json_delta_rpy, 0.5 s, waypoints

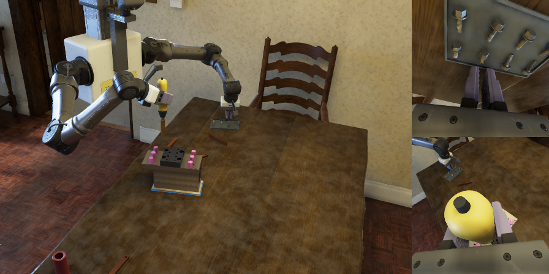R 553 -174 404, 16 87 -47, 98 -18 0, 35. L 400 446 43, -15 16 -97, -75 -66 1, 9. Base. Camera 1512 -1136 1046, -54 67 -51, 77 64 4

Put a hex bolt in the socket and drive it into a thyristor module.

{"right": {"position": {"x": 0.2, "y": -0.3, "z": 1.0}, "grip": 0.21}, "left": {"position": {"x": 0.4, "y": -1.0, "z": -22.2}, "rotation": {"roll": -0.2, "pitch": -0.5, "yaw": 0.5}, "grip": 0.10}}
